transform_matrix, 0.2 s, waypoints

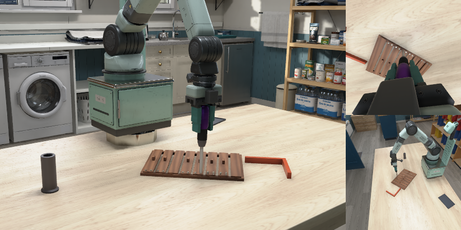R 460 -47 919, -1 -1 -100, -7 -100 1, 35. Camera 1345 -839 1243, -77 59 -24, 61 79 1
matrix: 0.998 -0.070 -0.007 0.460 -0.070 -0.998 -0.006 -0.047 -0.007 0.007 -1.000 0.919; gripper: 0.035

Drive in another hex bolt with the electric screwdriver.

matrix: 0.998 -0.069 -0.006 0.460 -0.069 -0.998 -0.002 -0.046 -0.006 0.002 -1.000 0.915; gripper: 0.000
